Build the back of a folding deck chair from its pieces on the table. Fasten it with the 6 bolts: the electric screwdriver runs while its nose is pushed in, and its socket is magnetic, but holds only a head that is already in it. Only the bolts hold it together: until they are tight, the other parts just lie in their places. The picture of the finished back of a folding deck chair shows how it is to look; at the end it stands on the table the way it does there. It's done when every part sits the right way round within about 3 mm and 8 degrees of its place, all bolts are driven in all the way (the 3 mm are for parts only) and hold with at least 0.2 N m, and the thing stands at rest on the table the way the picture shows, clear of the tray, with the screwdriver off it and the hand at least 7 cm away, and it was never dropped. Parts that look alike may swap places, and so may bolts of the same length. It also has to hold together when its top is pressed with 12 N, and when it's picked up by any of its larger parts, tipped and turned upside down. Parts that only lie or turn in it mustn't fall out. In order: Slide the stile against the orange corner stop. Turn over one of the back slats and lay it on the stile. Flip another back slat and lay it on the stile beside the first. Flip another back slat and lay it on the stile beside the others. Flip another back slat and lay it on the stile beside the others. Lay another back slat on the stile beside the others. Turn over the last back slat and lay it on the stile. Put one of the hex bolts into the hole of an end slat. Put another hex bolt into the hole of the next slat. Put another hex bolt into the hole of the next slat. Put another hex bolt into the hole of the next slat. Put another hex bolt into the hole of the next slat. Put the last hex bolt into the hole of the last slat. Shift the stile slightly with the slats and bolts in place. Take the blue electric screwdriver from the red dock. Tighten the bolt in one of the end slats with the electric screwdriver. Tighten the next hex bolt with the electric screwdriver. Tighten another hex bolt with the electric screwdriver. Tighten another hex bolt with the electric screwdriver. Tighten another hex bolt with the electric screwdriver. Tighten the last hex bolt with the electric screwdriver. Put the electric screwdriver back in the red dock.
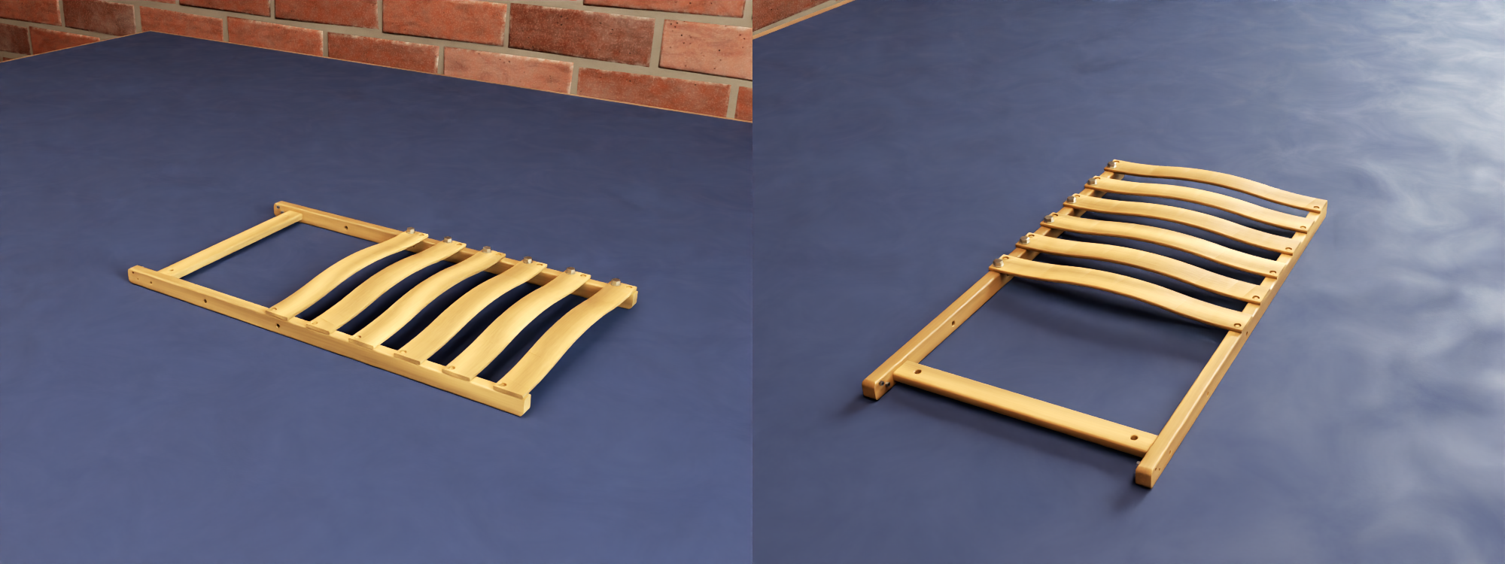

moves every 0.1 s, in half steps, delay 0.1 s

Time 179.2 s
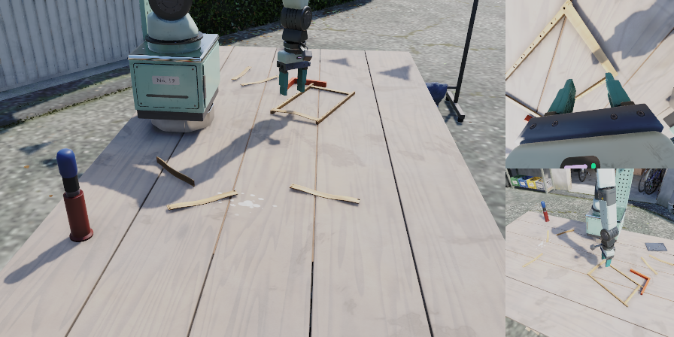C529 R529643635498600499412498452064e514506618

R458486596499558501500
R459488598499558501500
R459490601497558500500
R454494601499560499500
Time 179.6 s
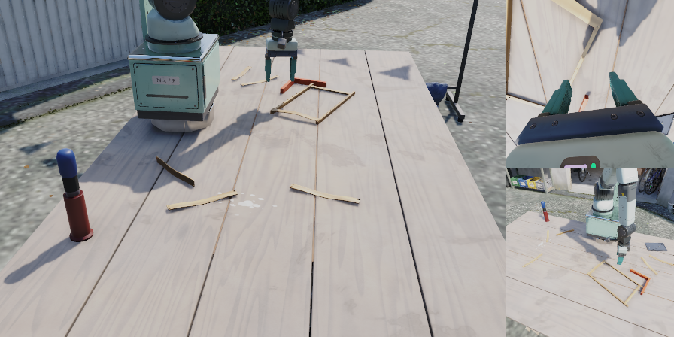C529 R520640655497600498400497493070e507503636

R447496599499560499500
R447498596500560497500
R452498596500558497500
R458502596501558499500
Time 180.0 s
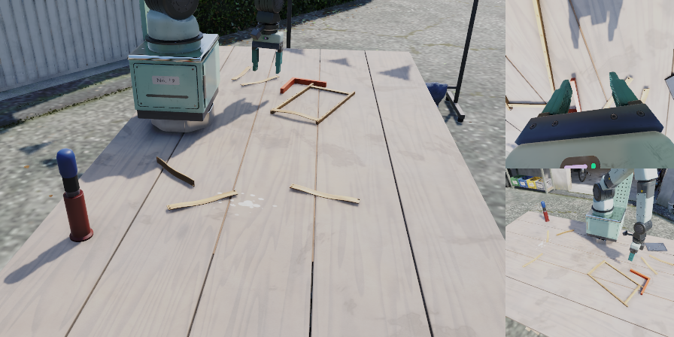C529 R509639676498600498407499536070e496503654

R461506594501558499500
R464510582500556497500
R471514567501550496500
R478520548503540497500
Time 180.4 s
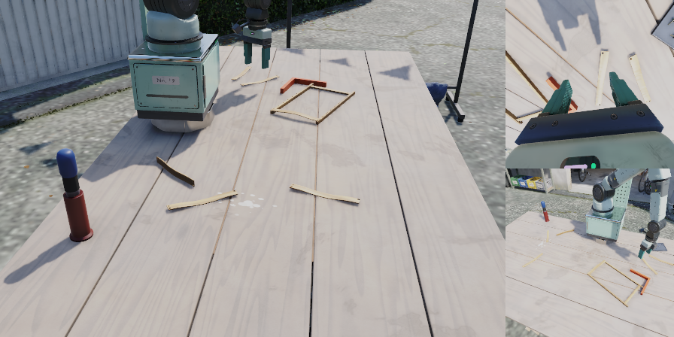C529 R501641694499600498429500570070e484506667

R487522530501528499500
R494518511501516499500
R499508504
R499502501500502500500
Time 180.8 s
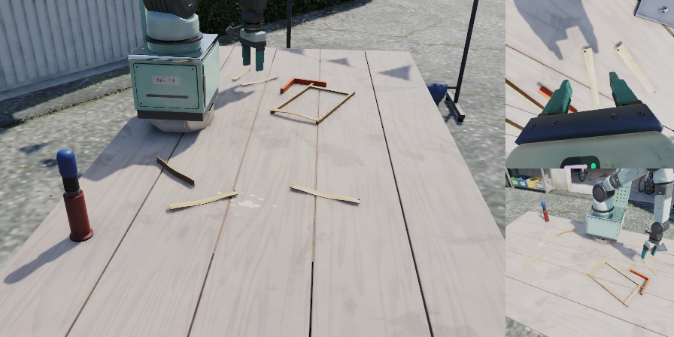C529 R499644699500600500443500582070e480510674

hold
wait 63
R500500500500500500462
R499500499506500494500
R496498496511500489500
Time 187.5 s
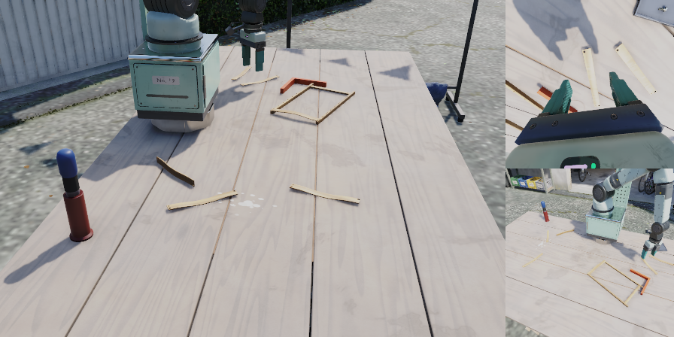C529 R499644700500600500443500582070e480510674

R491502494517500480500
R490508493520500474500
R487514493524500470500
R486516492522500469500
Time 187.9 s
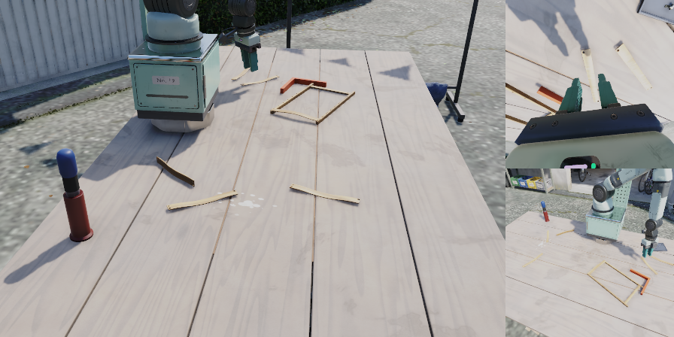C529 R497645698516598513443498582032e475509675

R487518493521502470500
R487520493520500469500
R490518493520500469500
R490518493518500470500
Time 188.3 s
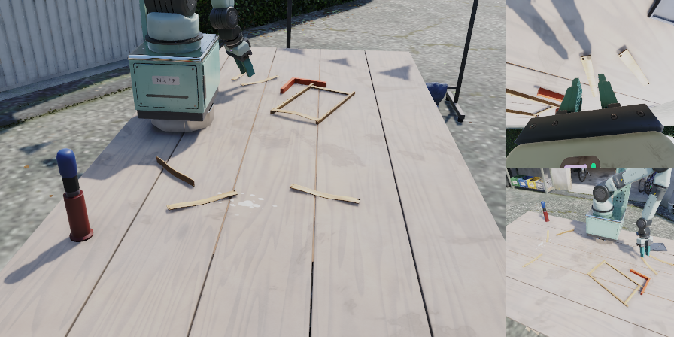C529 R494649697536589527443498582032e465515684

R494516494513502476500
R496516496510502482500
R500508500506500489500
R500504500503500494500
